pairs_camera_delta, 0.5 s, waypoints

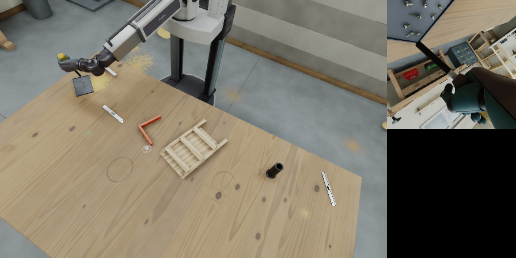R -691 -385 1108, -58 -75 31, -79 61 -1, 0, tips 36 65 102, 19 32 73, 5 29 74, -8 26 68, -20 27 68. Base. Camera 943, 7 -54 -84

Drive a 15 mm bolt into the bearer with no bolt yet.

position x=-2 y=+15 z=+38 rotation rx=-16.5 ry=-1.3 rz=+6.6 thumb thumb_x=-2 thumb_y=+3 thumb_z=-2 index index_x=+1 index_y=-1 index_z=-6 middle middle_x=+0 middle_y=+0 middle_z=+0 ring ring_x=+0 ring_y=+1 ring_z=-9 little little_x=+2 little_y=+1 little_z=-15
